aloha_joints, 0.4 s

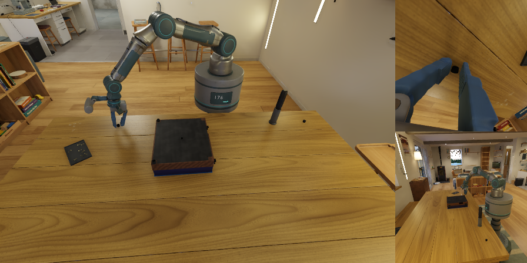R joints 63 65 70 -2 34 99, 360 -650 787, 6 -18 -98, 34 -92 19, 21. Torso joints 208. Base. Camera 1202 -250 1467, -74 7 -67, 7 100 2
[1.094, 1.135, 1.215, -0.040, 0.599, 1.728, 0.24, 0.208, 0.000, 0.000, 0.000]

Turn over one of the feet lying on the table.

[1.091, 1.157, 1.212, -0.052, 0.579, 1.734, 0.24, 0.208, 0.000, 0.000, 0.000]
